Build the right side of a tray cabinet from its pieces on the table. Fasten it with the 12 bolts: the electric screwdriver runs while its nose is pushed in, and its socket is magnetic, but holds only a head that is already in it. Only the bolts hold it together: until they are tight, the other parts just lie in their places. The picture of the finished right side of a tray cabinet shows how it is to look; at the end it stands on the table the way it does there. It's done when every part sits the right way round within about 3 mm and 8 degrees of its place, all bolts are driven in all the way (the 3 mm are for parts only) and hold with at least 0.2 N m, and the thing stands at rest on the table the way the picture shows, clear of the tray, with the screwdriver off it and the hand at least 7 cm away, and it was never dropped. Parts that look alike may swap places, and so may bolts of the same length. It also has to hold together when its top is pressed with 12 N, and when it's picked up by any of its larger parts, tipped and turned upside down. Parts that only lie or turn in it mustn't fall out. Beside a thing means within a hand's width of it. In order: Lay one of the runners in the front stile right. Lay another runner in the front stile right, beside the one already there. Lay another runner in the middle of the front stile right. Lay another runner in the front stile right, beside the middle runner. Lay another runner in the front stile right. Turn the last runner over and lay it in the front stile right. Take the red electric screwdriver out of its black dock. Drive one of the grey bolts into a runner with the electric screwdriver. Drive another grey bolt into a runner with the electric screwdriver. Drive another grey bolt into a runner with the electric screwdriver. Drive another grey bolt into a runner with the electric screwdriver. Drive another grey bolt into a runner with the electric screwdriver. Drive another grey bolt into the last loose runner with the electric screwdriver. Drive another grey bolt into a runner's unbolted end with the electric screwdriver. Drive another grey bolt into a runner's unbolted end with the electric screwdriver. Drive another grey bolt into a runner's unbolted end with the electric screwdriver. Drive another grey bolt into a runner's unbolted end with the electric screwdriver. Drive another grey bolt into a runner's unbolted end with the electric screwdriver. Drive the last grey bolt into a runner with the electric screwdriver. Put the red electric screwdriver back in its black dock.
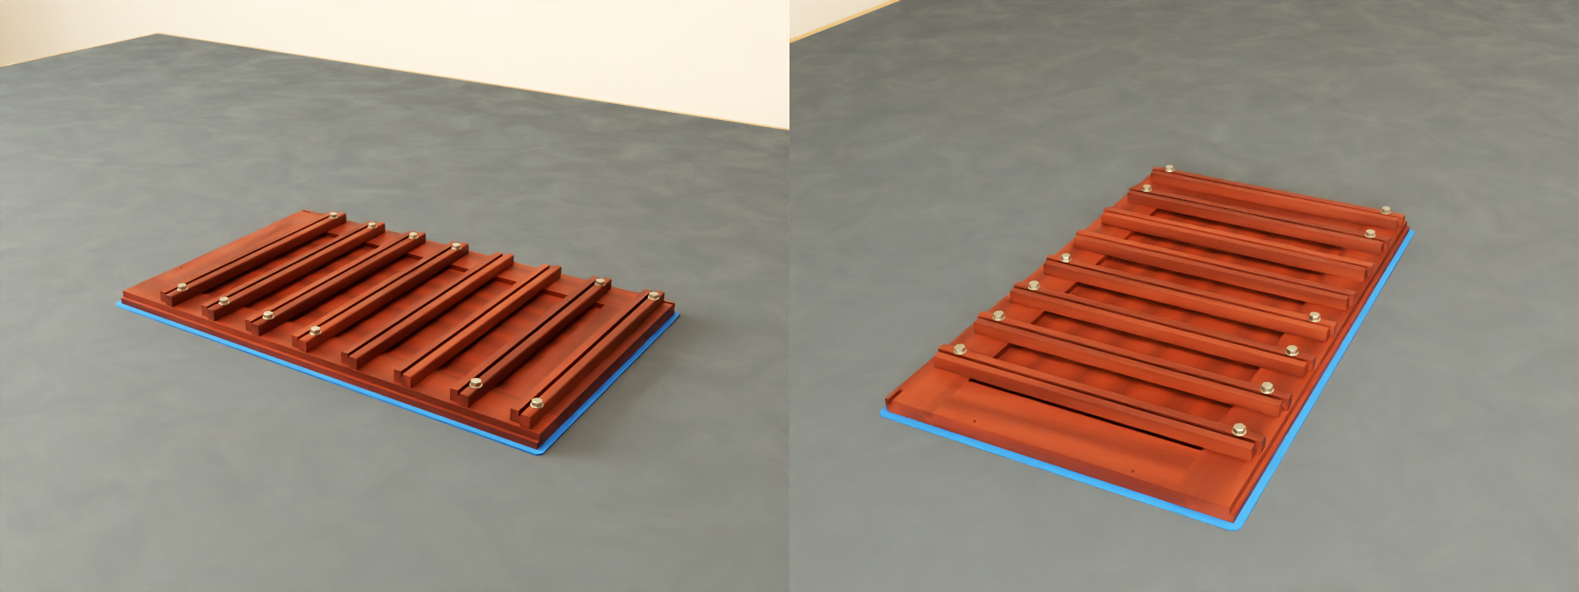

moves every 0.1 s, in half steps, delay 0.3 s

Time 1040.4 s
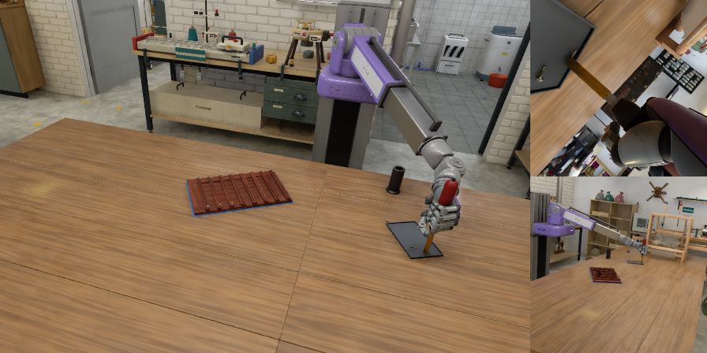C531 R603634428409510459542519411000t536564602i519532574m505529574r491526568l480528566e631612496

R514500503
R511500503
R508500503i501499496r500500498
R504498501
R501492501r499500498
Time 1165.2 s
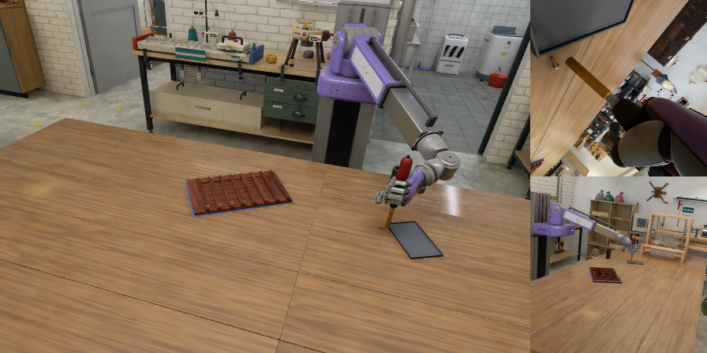C531 R582632460401509512490518402000t536564603i519531573m505529574r492526568l480528566e627610506

R500496497500460497500i501500496
R500498497500462497500
R500498497499468499500
R500498497499476499500l502501486
R499496499500486497500
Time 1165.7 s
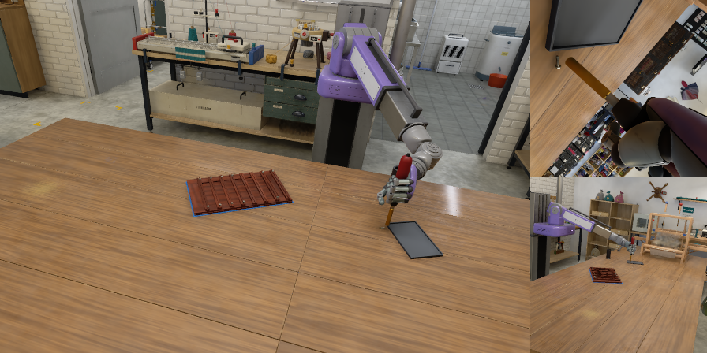C531 R583632458402510482519518404000t536564603i519531574m505529574r492526568l480528566e621609516

hold
R499496501r500500498
hold
hold
Ri502499497
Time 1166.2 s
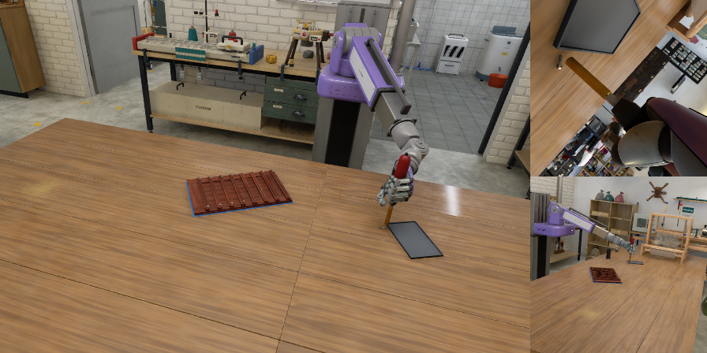C531 R583632456407510465536518408000t536564602i519532573m505529574r492526568l480528565e615609522

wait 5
Ri501499497
hold
hold
hold
Ri500499496
hold
hold
hold
R496496501
R484496498
R476498492
R477504494
R486508497
R492510500
R496508501
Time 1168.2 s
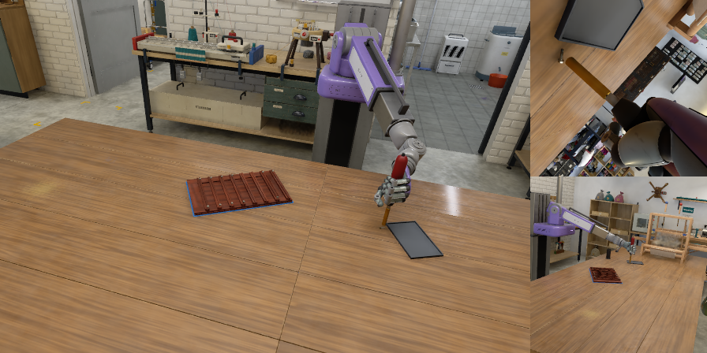C531 R580632455407510465536518408000t536564602i519531574m505529574r492526568l480528565e613609521

R497506503r499500498
R500502506501504499500
R497500508501510499500
R498498510500516500500l502501486
R497498511500518500500i501500496
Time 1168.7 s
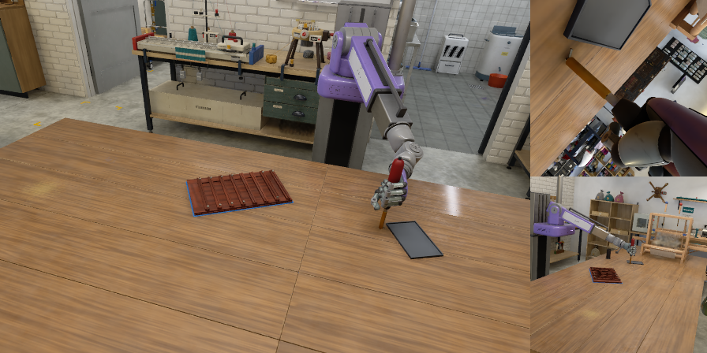C531 R579635455407510465536518408000t536564602i519531574m505529574r491526568l480528565e612611520

R500498511500518500500
R501500510500514500500
R506500509500508500500r500501498
R508500506
R511498503r501500498l502501486
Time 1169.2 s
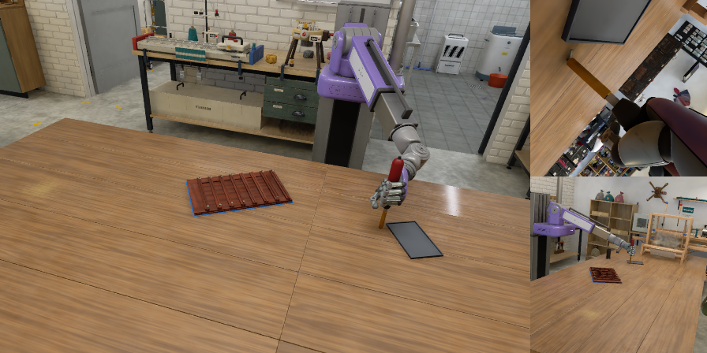C531 R578635457403510478523518404000t536564602i519532573m505529574r491526568l480528565e615611518

R510498502
R506498503501500499500
R501494504i502499496
R503490503
R508486503
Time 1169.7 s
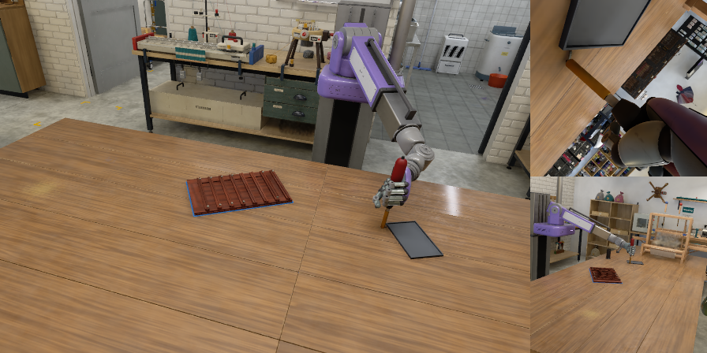C531 R580635458402510480521518404000t535564602i519532574m505529574r492526568l480528565e618612517

R514486503
R517490506
R514494506
R508496506i501498496
hold
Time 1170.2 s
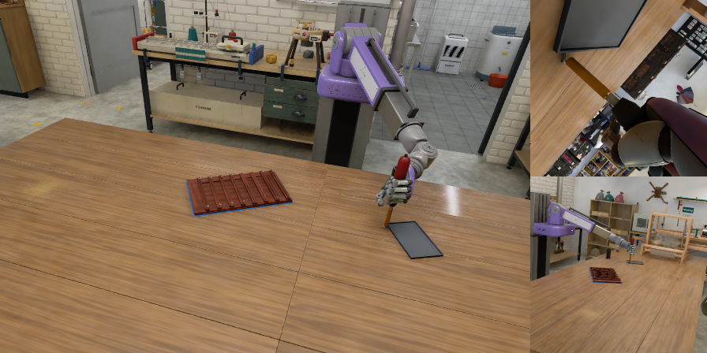C531 R583633458402510480521518404000t536564602i520532574m505529574r492526568l480528565e620610517

hold
Ri500499496
hold
R499496501r499500498
hold
Rl502501486
hold
hold
hold
Rr500499498
hold
Ri501499496
hold
hold
Rr500500498
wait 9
Rr500501498
Rl503502486
hold
hold
hold
Rl502501486
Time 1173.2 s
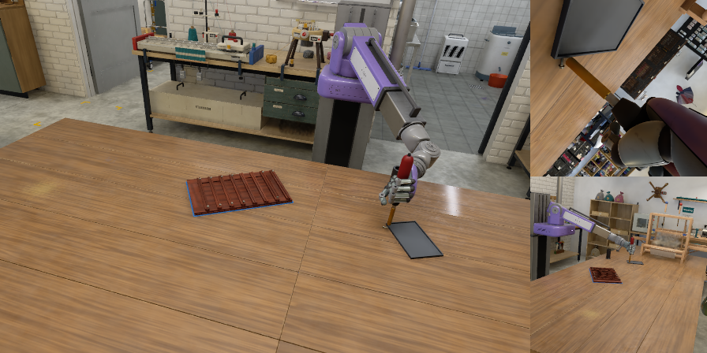C531 R584633459402510480521518404000t536564602i519531573m505529574r492526568l480528565e622610518

hold
Rr500499498l501501486
hold
R496498501
R487498498i502500496
R477498497
R470500495
R473502495
R482508498i501499496l502501486
R493508501
R501504501
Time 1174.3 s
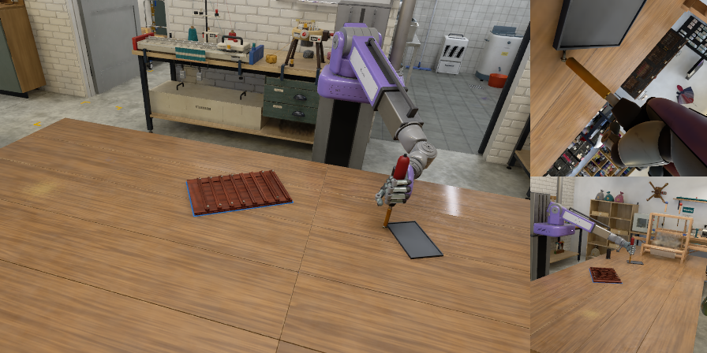C531 R581633458402510481521518404000t536564602i520532574m505529574r492526568l480528565e619610517

R504498501
R503494503
R501492504i500499496
R504488504
R507486504
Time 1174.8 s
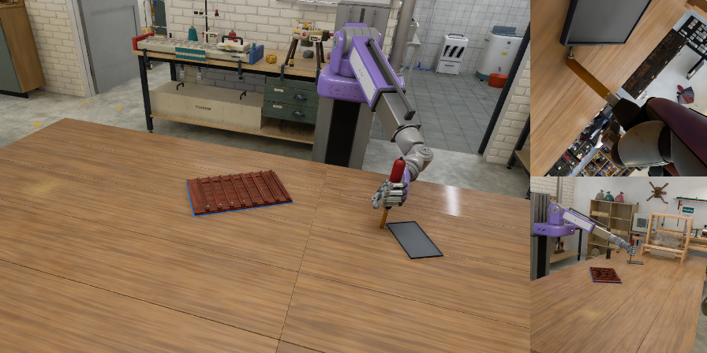C531 R579635457402510480521518404000t536564602i520532574m505529574r492526568l480528565e617612516

R510486504
R513490504
R515492505i501498496
R513494504
R508498503
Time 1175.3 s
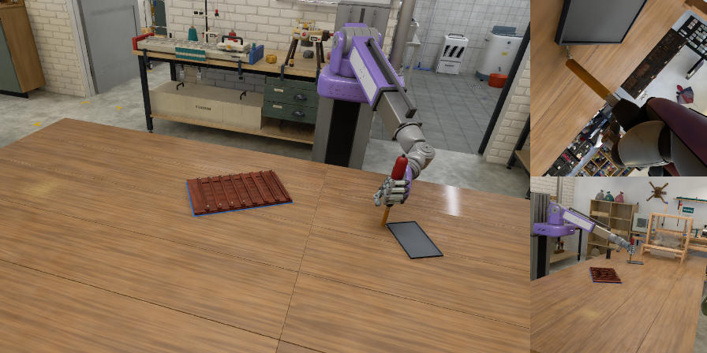C531 R581632458402510480521518404000t535564602i519532574m505529574r492526568l480528565e619610517

R503500503r500500498
R499498501
R499494501i501499496
R500492500
R501490501
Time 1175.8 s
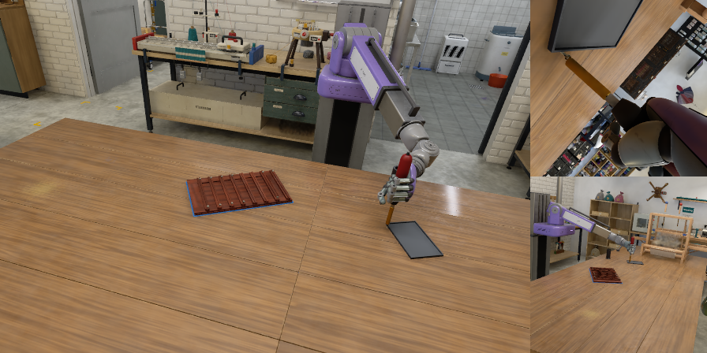C531 R583632458403511480521518404000t535564603i519531574m505529574r492526568l480528565e620609517

Rr500501499
hold
hold
hold
Rr500500498
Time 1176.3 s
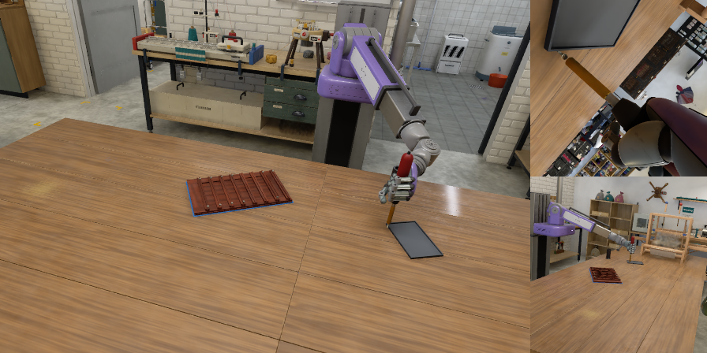C531 R583631458402510480521518404000t536564603i519531574m505529574r492526569l480528565e621608517

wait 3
Ri501500496
Rr500499498
hold
R500496503
R501496504
R501496507
R503496509
hold
Ri501499496
hold
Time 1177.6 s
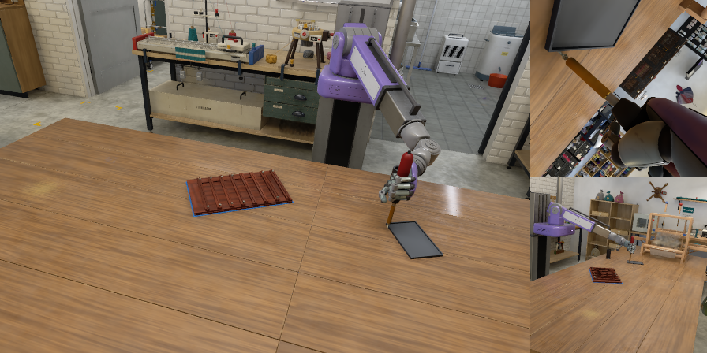C531 R584630459402510480521518404000t535564602i519532573m505529574r492526568l480528565e621608518

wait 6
Rr499500498
hold
R497498503i502498496
R497500503
R499502501
hold
R499500501i501499496r500500498
R497500503
R497502503
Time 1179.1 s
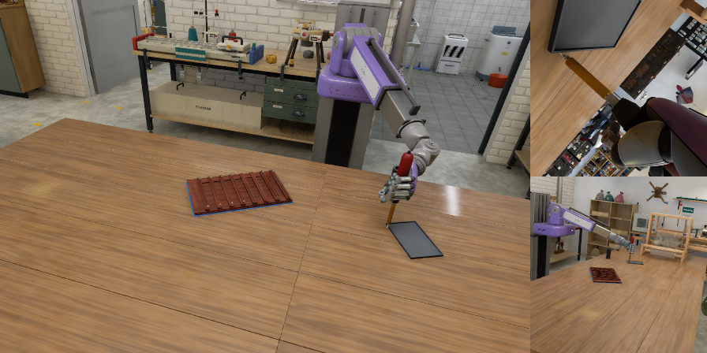C531 R584631459402510480521518404000t536564602i520531574m505529574r491526568l480528565e621608518

hold
R499502501
Ri500499496
R499500501
hold
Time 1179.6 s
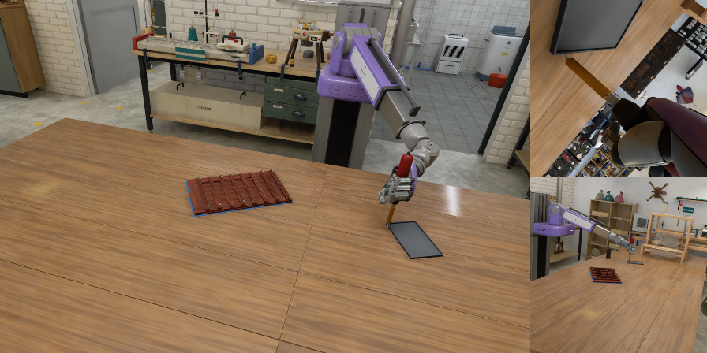C531 R584632459402510480521518404000t536564602i520531574m505529574r491526568l480528565e621609518

R499498501r501501498
hold
R499500501
hold
Rr500500498
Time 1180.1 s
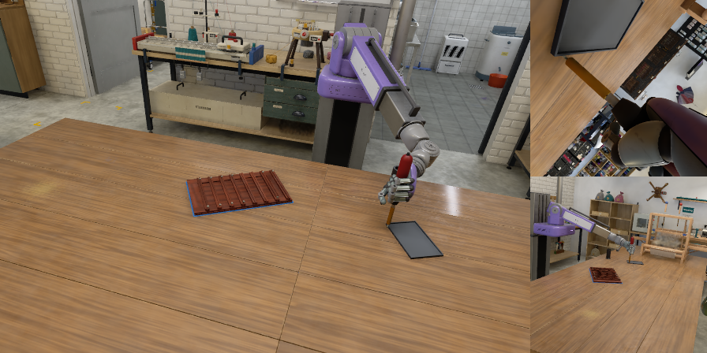C531 R584632459402511480521518404000t536564603i519531574m505529574r492526568l480528565e621609518

hold
hold
Rr499499498
Ri501499496
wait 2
R499494501
R499490501
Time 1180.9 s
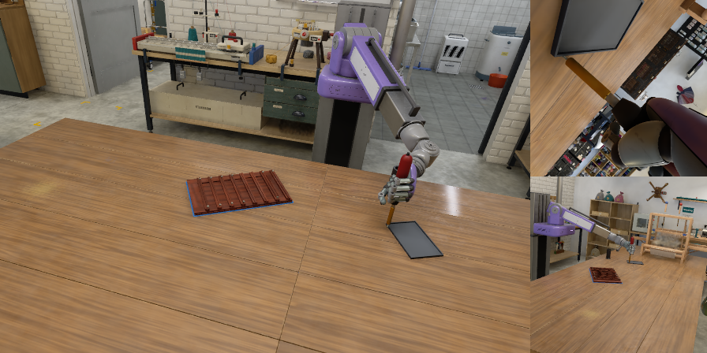C531 R584632459403511480521518404000t536564603i519531574m505529574r491526568l480528565e621609518

R496486499
R497488497
R497492497
hold
Rr501500499
hold
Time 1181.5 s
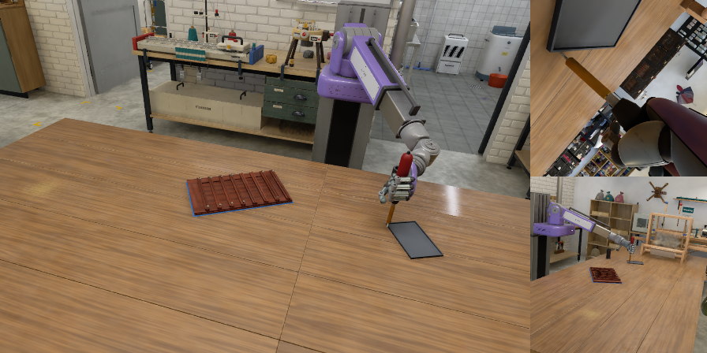C531 R583631458402510480521518404000t536564603i519531574m505529574r491526568l480528565e621608518

hold
Ri501500496
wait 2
Rr499500498
hold
R497494503
R497490503i501499496
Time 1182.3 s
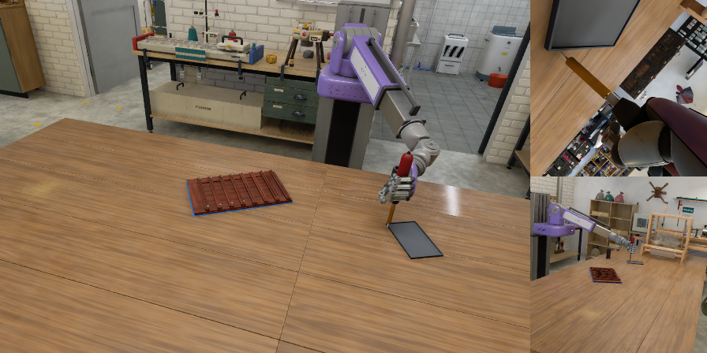C531 R583631458402510480521518404000t536564602i519532573m505529574r492526568l480528565e621608517

R497484503
R494478503500502500500
R479472507500506500500
R454468513499512499500
R432468521500518497500
R420468530500522497500
